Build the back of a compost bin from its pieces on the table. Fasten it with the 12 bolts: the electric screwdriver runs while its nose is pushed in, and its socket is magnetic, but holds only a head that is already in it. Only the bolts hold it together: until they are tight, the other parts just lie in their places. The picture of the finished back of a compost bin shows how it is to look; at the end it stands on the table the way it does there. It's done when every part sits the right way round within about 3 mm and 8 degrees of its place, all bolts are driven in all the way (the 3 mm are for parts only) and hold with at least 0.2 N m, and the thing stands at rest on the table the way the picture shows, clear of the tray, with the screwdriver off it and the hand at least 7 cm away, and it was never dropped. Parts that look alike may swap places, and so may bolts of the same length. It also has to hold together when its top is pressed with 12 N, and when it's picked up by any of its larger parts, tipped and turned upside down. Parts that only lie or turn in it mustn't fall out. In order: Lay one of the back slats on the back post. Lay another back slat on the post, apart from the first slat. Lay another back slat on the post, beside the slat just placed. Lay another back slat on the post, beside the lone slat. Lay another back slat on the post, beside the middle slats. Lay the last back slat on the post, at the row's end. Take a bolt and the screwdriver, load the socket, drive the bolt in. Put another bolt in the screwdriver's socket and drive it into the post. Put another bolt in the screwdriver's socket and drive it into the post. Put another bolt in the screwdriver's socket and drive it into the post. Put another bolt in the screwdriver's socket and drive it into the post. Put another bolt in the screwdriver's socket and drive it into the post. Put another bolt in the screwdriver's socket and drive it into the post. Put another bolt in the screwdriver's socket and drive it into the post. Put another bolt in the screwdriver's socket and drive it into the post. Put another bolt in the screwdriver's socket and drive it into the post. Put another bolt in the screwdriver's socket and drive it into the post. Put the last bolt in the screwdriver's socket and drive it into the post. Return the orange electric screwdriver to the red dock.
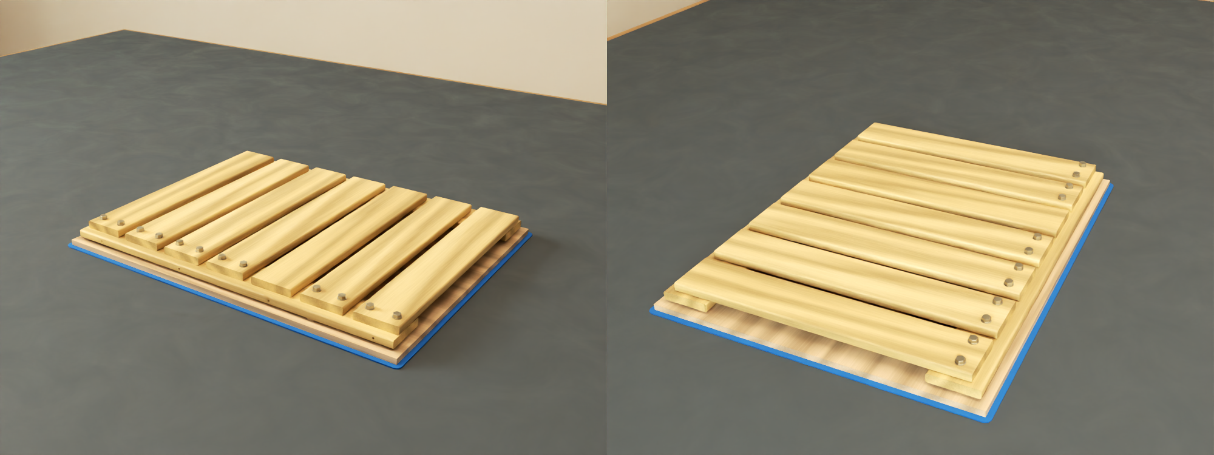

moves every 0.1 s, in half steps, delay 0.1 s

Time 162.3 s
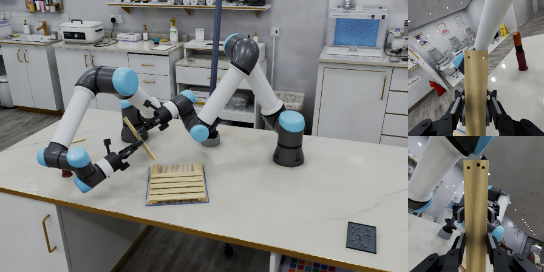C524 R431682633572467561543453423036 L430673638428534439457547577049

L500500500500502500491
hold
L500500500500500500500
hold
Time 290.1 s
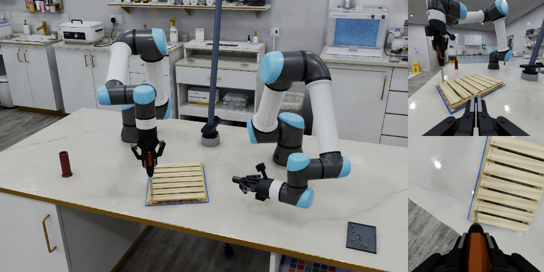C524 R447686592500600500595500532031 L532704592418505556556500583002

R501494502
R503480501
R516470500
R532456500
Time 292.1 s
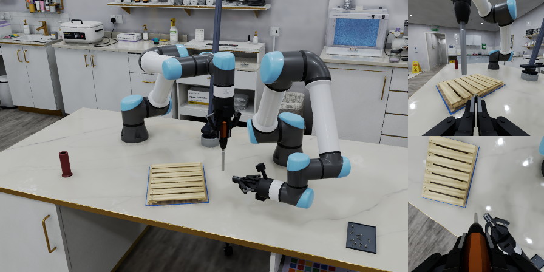C524 R524656593499600500595501532031 L532704592418505556557500583002

R531508499
R516508500
hold
R502500499
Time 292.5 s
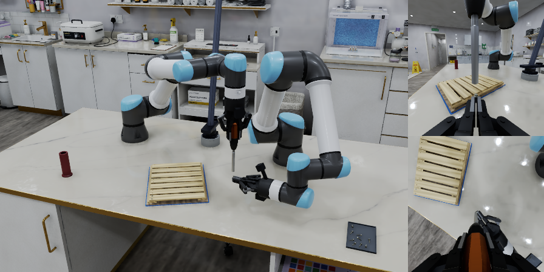C524 R530658593500600500595500532031 L532704592418505556556500583002

hold
hold
hold
hold
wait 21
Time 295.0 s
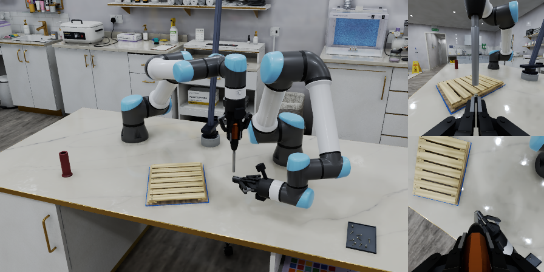C524 R530658593500600500595500532031 L532704592418505556556500583002

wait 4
R500502500
R500506500
R500512500
R501514502499500498500
R501514502
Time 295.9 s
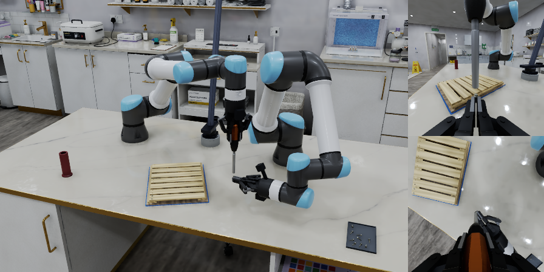C524 R530660593500600500595500532031 L532704592418505556556500583002

R498512501
R498512501
R500512500
R502512499
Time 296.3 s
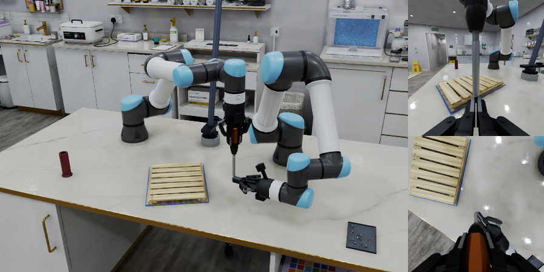C524 R530663593501600500595500532031 L532704592418506556556500583002

R502514499
hold
R499510498
R499506498
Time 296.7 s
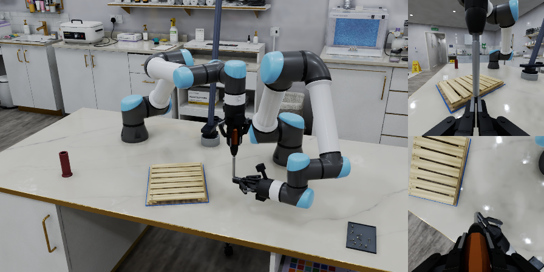C524 R530664593500600500595500532031 L532704592418506556556500583003

R500500500
R501498502
R500498500
R500498500 L500498500
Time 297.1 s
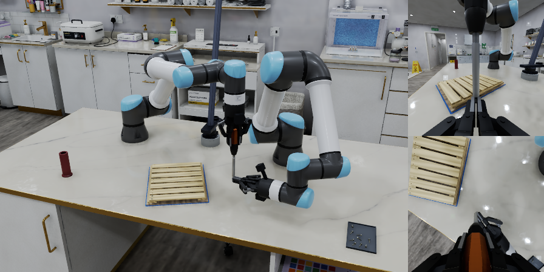C524 R530663594500600500595500532031 L532704592418506556556500583002

hold
hold
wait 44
L500500500500500500514
L500500500500500500503
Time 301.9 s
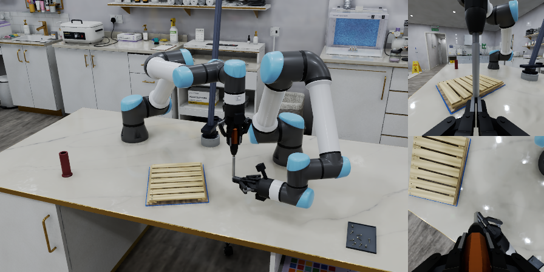C524 R530663593500600500595500532031 L532704592418505556556500583017

R500498500 L503500498
R500492500 L509498495
R497486499 L521498488497500499500
R493478499 L536500478495502498500
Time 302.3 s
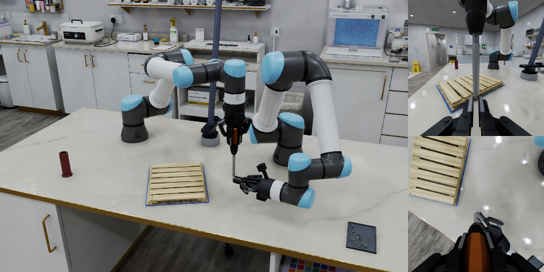C524 R530662593501600500595500532031 L534703591418506556556500583008

R480478502 L552502466489504497500
R461484503 L566504459482506492500
R438494504 L576504451475510489500
R420506508 L585504446471512484500
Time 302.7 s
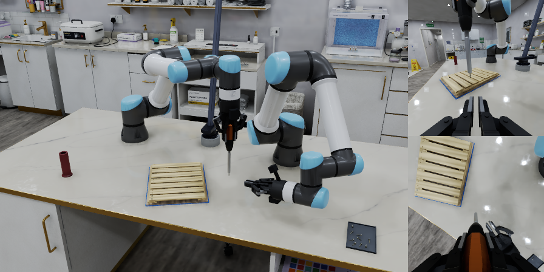C524 R521659594501600500595500532031 L548704582421518558560508579008

R408514508 L586506445467512482500
R401518507 L588508444466512480500
R400518505 L585508448468512479500
R402518504498500501500 L587508447469510476500
